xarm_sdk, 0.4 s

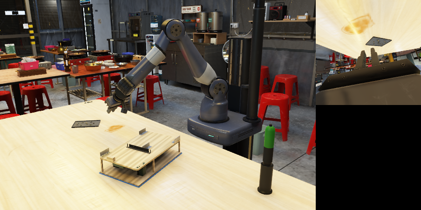R 478 -335 874, 1 -72 -69, 99 8 -6, 17. Base. Camera 1184 949 1332, -60 -75 -29, -78 63 -3
arm.set_servo_cartesian([478.4, -334.7, 874.3, -174.9, 45.8, 98.2])
arm.set_gripper_position(131)
base.move(0.0, 0.0, 0.0)

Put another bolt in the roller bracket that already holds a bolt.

arm.set_servo_cartesian([496.3, -432.2, 877.5, -178.0, 59.2, 94.6])
base.move(0.0, 0.1, 0.0)
